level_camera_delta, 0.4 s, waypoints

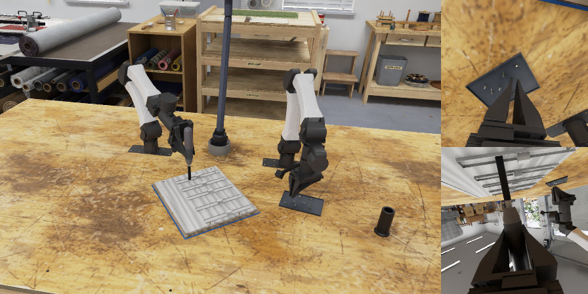R -103 664 1131, 59 30 -75, 79 0 62, 31. L 271 759 1019, -4 100 -2, -43 0 90, 9. Camera 798, 1 49 87, 100 -2 0

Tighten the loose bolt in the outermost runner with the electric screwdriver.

R500500500500501500495 L514507503502496495499
